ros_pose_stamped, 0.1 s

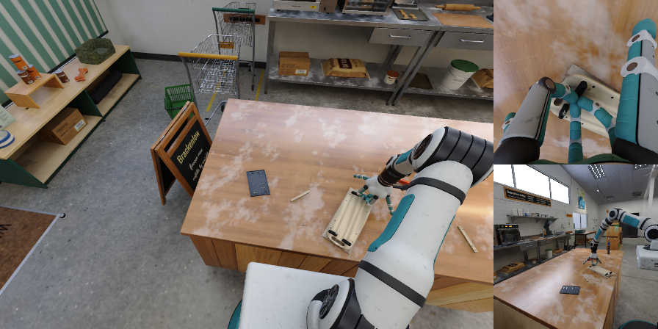R 587 -275 28, 3 4 -100, -61 79 1, 3, tips 0 -9 132, 108 -35 133, 6 8 133, -6 7 133, -109 -36 132. Base. Camera 18 197 900, 61 9 -78, 15 -99 0
pose: {position: {x: 0.5870, y: -0.2746, z: 0.0284}, orientation: {x: -0.324, y: 0.946, z: 0.013, w: 0.022}}
gripper: {position: 0.0026}
thumb: {thumb_x: 0.0000, thumb_y: -0.0087, thumb_z: 0.1324}
index: {index_x: 0.1085, index_y: -0.0353, index_z: 0.1333}
middle: {middle_x: 0.0064, middle_y: 0.0077, middle_z: 0.1334}
ring: {ring_x: -0.0057, ring_y: 0.0073, ring_z: 0.1331}
little: {little_x: -0.1093, little_y: -0.0356, little_z: 0.1321}
base: {forward: 0.0000, left: 0.0000, turn_left: 0.000}

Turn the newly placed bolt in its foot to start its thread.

pose: {position: {x: 0.5871, y: -0.2751, z: 0.0282}, orientation: {x: -0.324, y: 0.946, z: 0.013, w: 0.022}}
gripper: {position: 0.0000}
thumb: {thumb_x: 0.0000, thumb_y: -0.0077, thumb_z: 0.1315}
index: {index_x: 0.1085, index_y: -0.0353, index_z: 0.1323}
middle: {middle_x: 0.0045, middle_y: 0.0060, middle_z: 0.1318}
ring: {ring_x: -0.0035, ring_y: 0.0054, ring_z: 0.1318}
little: {little_x: -0.1064, little_y: -0.0347, little_z: 0.1349}
base: {forward: -0.0001, left: 0.0001, turn_left: 0.000}
